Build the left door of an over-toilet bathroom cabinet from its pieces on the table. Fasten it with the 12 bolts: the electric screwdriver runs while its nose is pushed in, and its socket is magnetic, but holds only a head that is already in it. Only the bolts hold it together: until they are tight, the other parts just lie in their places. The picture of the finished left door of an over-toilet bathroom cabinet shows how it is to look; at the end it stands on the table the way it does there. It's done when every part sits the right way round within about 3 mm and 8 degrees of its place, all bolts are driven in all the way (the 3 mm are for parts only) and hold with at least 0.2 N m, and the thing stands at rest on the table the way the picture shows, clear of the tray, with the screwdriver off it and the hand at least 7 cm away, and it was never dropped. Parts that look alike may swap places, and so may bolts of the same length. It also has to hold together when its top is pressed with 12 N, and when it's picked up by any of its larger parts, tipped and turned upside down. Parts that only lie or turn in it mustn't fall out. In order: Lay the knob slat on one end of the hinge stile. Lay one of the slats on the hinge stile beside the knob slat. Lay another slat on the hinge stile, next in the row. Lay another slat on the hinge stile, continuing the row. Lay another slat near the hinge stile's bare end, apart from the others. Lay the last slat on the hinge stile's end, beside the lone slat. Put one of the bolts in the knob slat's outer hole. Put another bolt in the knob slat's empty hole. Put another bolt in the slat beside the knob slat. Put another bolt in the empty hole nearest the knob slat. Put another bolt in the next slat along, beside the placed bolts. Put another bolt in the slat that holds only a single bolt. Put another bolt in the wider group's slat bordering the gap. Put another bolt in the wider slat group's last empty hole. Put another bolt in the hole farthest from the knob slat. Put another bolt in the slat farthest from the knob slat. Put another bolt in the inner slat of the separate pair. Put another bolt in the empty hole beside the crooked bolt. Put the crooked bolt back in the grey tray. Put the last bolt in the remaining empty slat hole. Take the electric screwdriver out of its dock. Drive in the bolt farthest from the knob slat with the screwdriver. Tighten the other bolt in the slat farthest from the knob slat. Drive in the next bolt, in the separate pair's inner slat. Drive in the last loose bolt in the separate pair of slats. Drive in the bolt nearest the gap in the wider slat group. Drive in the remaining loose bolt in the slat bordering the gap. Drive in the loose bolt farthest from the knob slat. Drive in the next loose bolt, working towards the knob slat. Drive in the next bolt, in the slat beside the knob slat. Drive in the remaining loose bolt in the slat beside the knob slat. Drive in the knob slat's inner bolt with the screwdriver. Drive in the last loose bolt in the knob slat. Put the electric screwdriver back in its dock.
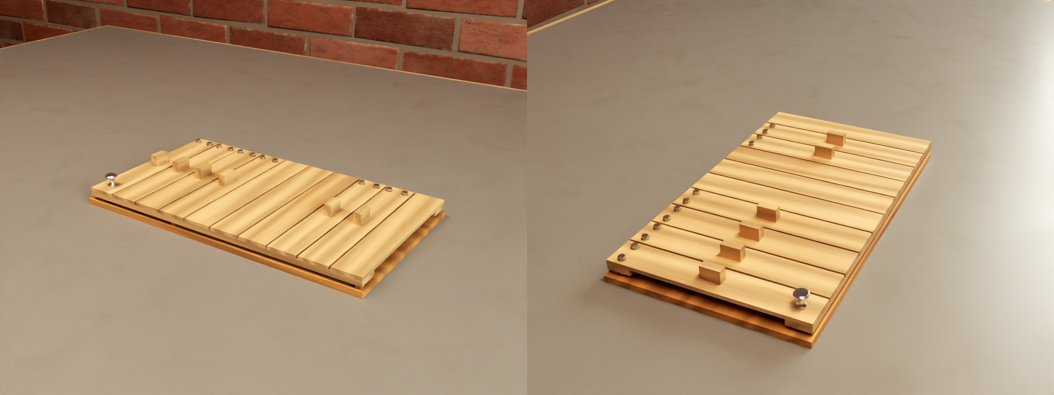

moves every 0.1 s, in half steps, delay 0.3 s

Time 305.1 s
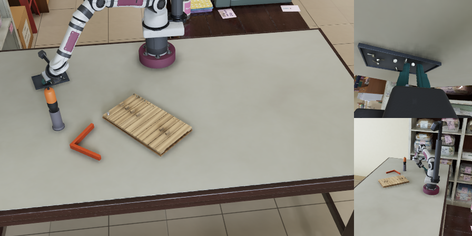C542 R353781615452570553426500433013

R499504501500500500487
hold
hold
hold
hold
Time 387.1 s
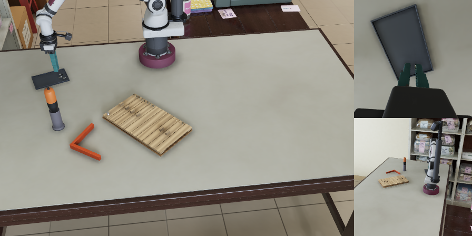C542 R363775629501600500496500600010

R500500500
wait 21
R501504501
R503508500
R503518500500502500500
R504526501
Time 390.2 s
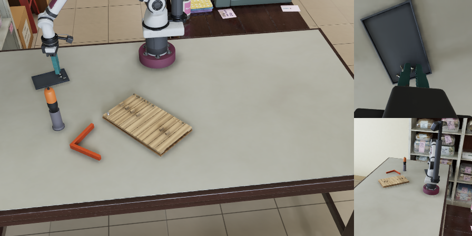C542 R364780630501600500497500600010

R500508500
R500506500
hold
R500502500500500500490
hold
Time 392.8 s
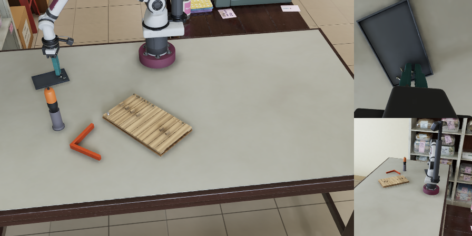C542 R364781630501600500504500600006

R504500501500570500500
R503508503500566500500
R503516503500558500500
R501520501500540500500
R501516501
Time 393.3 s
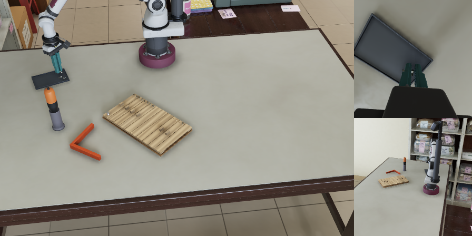C542 R365779631501600499559500581006

R501510501
R500504500500500500500
hold
hold
hold
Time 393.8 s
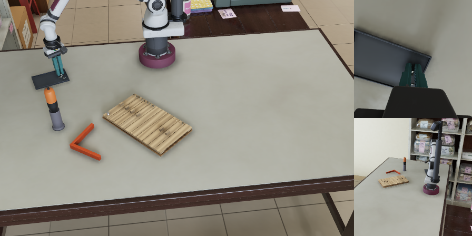C542 R366783631501600499576500565006

hold
hold
hold
R500500500500500500515
R500500500500500500504
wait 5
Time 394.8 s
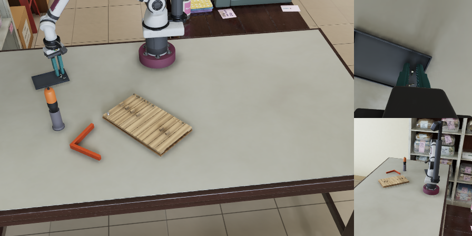C542 R366783631501600499576500565010

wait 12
R500498500
R500494500
R499488501497500497500
R500478503491500492500
R499474504482502484500
R497482503469502472500
R496492504460500466500
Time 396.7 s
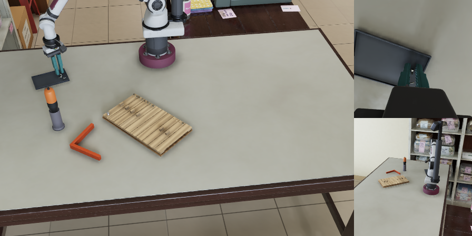C542 R366781631502600498576500565010

R494494503458500466500
R494496503460500469500
R496500504465500470500
R497502506468500473500
R499502504472500477500
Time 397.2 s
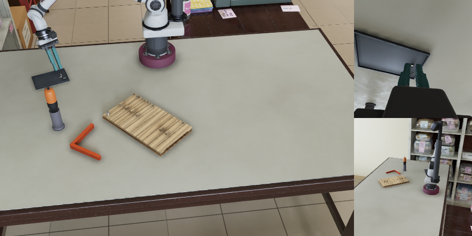C542 R365777632528591468576499565010

R499502501478500483503
R499504501484502488500
R499504501491502492500
R499502501497500497500
R500500500
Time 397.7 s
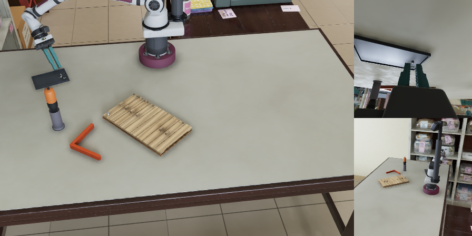C542 R364777633545572447576500565010

hold
hold
hold
hold
hold
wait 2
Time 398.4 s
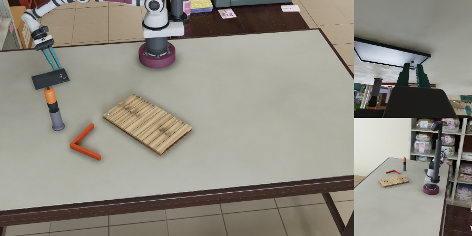C542 R364777633546570446576500565013

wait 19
R503502497
R505506491
R511512485500498500500
R515516481
R513514482500498500500
R508508488
R505506494
R503506497
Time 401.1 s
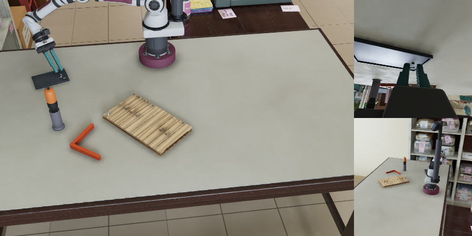C542 R366780630547570446576500565013

R501506499
R500504500
R500504500
R500504500501500501487
hold
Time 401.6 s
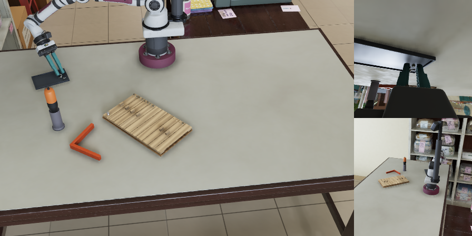C542 R368782628547570446575500566013

hold
hold
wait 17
R501500501
R501496501
R503484494499496501500
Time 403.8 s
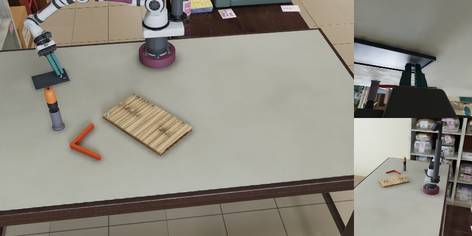C542 R368782628547570446575500566006

R505468483497492506500
R514460461495482512500
R524460435494470519500
R533464419491462524500
R540472415488460527500
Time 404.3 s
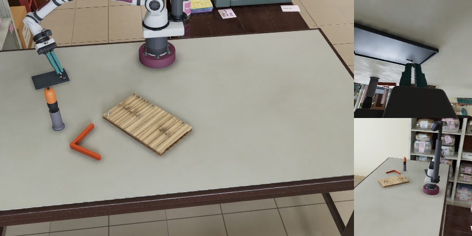C542 R368777626546572448573504569006

R546476412486458528500
R549480412486456528500
R552482414487454526500
R556484416484454526500
R560488420483456525500
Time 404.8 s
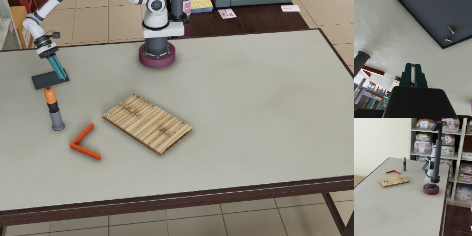C542 R378769604545578457540525588006

R565490424483454525500
R569490425483454525500
R575490427483454525500
R578490430483454525500
R579492432481452523500
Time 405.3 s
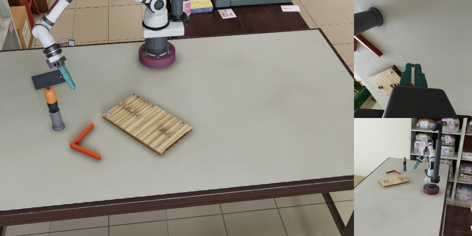C542 R394766583542584465493541591006

R582494437483452522500
R587494444481454521500
R588496448480454522500
R591496451480452522500
R594498456478452521500
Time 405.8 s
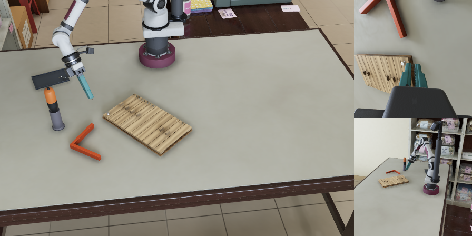C542 R415764564537588469447547570006

R596500461478452521500
R598500465480452519500
R599500469480452519500
R599502475477452519500
R602504480477452519500
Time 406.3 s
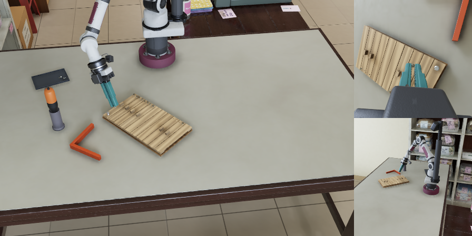C542 R440764552532589467415542531006

R606506486478452518500
R606506488477452517500
R605508496475452515500
R602512501477454517500
R599518504478456515500
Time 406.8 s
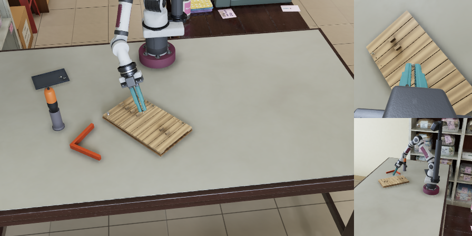C542 R467765546531588464405526483006

R589522506478460512500
R571526508482468511500
R548532506488478508500
R528532504493486502500
R511524500497494500500
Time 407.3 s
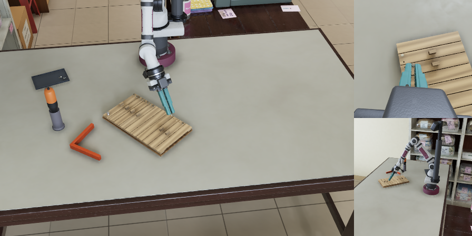C542 R492769547533585458417505444006

R503512500
R500504500
hold
hold
hold
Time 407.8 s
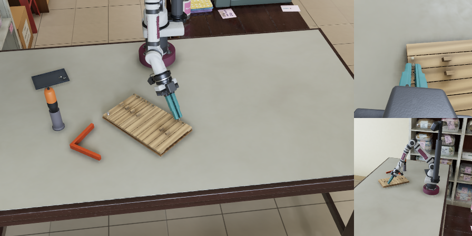C542 R498775548535584458422501437006

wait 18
R500502500
R501504499
R503506497501500499500
R501508499
R500508500501500499500
R500506500
R500506500
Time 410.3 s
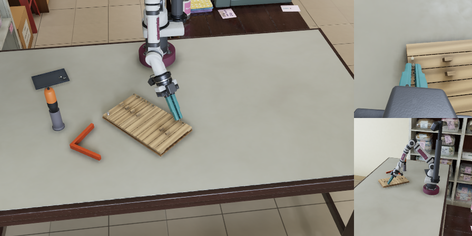C542 R498776547535584458422502437006

R501504499
R501502499
R501502499
hold
R501502499
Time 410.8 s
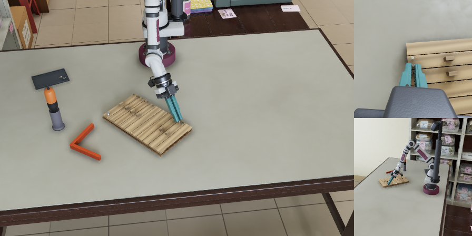C542 R498778547535584459422502437006

hold
hold
hold
hold
hold
hold
